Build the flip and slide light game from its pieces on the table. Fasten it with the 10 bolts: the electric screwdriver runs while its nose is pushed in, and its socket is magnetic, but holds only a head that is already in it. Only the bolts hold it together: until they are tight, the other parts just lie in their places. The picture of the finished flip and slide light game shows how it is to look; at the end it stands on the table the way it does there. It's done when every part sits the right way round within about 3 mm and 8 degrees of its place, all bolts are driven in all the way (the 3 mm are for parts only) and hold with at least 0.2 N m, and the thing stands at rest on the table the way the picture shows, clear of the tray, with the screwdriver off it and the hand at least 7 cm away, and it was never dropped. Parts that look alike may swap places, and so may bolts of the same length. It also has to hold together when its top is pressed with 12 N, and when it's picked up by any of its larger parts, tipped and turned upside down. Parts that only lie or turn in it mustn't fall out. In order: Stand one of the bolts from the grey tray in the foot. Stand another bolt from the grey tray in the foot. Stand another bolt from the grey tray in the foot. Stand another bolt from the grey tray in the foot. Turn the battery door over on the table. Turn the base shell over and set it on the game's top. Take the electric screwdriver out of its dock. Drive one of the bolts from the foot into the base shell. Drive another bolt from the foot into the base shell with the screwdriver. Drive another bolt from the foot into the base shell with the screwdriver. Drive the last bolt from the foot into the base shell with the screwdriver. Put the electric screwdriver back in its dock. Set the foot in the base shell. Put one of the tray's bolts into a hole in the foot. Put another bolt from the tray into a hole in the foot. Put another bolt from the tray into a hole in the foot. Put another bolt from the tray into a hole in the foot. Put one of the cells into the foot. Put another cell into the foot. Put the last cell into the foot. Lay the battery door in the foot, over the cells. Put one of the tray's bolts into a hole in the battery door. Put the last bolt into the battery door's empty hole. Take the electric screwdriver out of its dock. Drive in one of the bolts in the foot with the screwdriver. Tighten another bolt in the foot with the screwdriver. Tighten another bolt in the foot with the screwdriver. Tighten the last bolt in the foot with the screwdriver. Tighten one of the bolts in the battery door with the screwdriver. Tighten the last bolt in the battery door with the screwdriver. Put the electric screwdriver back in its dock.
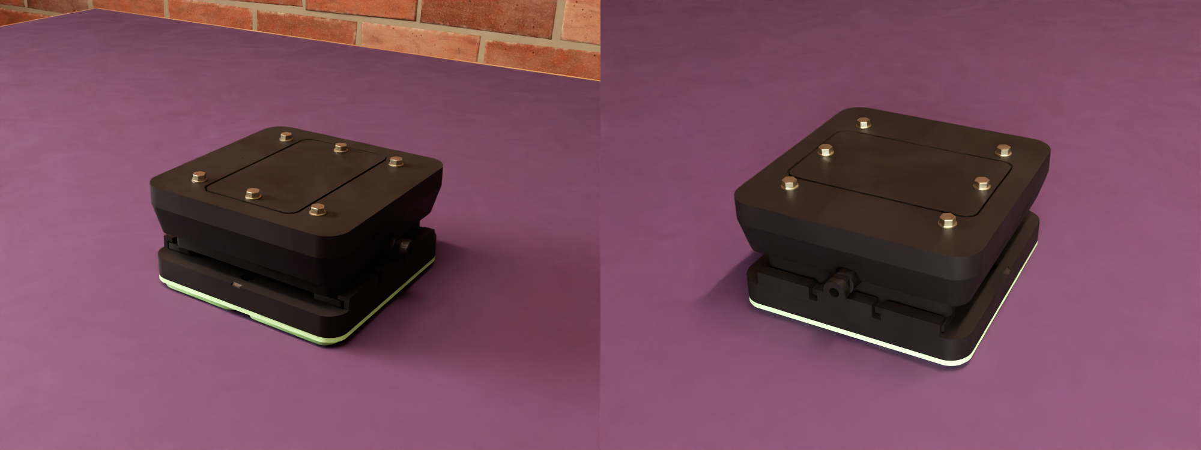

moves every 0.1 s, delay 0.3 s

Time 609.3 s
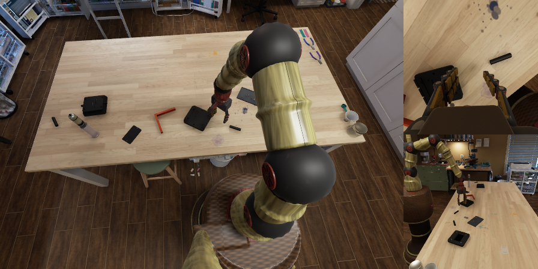C565 R519717378503600501578499437067e530560320

R450497485500494502500
R455498486499495502500
R463499489499496501500
R474499493499497501500
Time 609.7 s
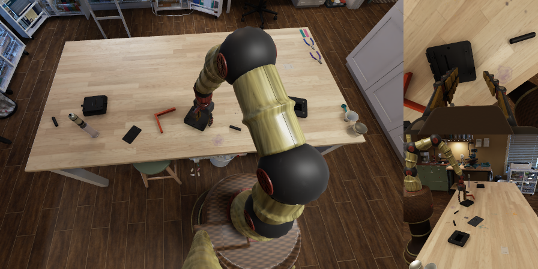C565 R495717371502600501583499445067e515560316

R484499497
R494498499
hold
hold
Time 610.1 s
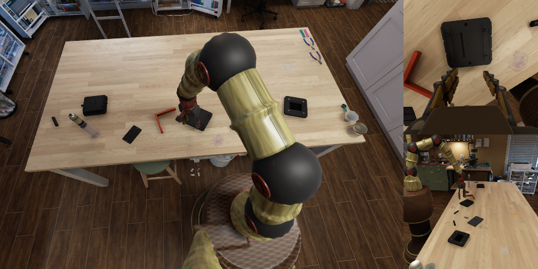C565 R481717367502600500586498449067e510561315

hold
hold
hold
hold
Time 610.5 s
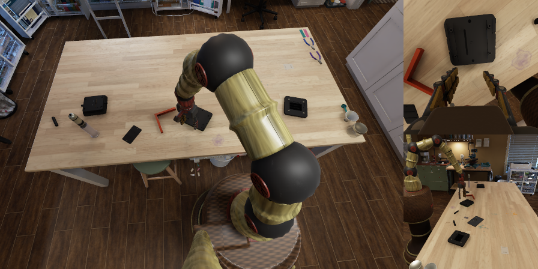C565 R480717367501600500586499449067e509561315

B500505500
B500513500
R499499499 B500523499
B499532499
B499540499
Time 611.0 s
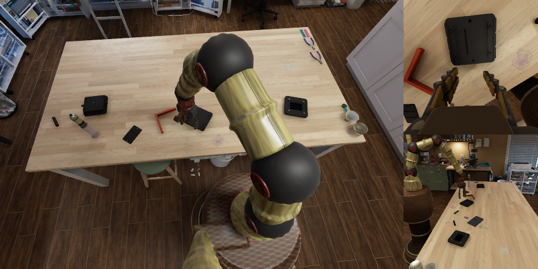C565 R479717367501600500586499449067e508562315

B499547500
B499553500
B499557499
R501498499 B499561499
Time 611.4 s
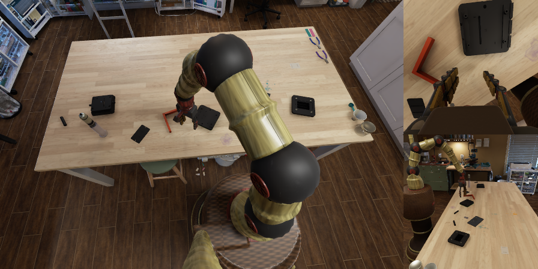C565 R479718367501600500586499449067e508562315

B499563499
B499564499
B499562499
B499560499
